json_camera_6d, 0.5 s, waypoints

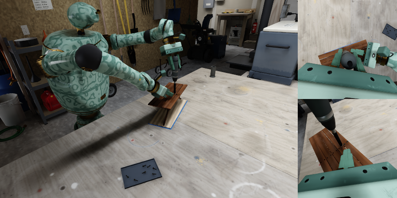R 120 -27 969, 72 27 64, 53 38 -76, 0. L 143 -170 930, 27 95 13, -85 30 -44, 31. Base. Camera 601, -6 -87 -48
{"right": {"position": [0.120, -0.027, 0.969], "rotation": [0.444, -0.887, -0.127, 0.531, 0.375, -0.760], "gripper": 0.000}, "left": {"position": [0.143, -0.170, 0.930], "rotation": [0.462, -0.008, -0.887, -0.845, 0.300, -0.443], "gripper": 0.031}, "base": [0.000, 0.000, 0.000]}

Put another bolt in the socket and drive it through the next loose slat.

{"right": {"position": [0.120, -0.027, 0.969], "rotation": [0.445, -0.887, -0.127, 0.531, 0.375, -0.760], "gripper": 0.000}, "left": {"position": [0.143, -0.171, 0.932], "rotation": [0.460, -0.007, -0.888, -0.845, 0.303, -0.440], "gripper": 0.000}, "base": [0.000, 0.000, 0.000]}
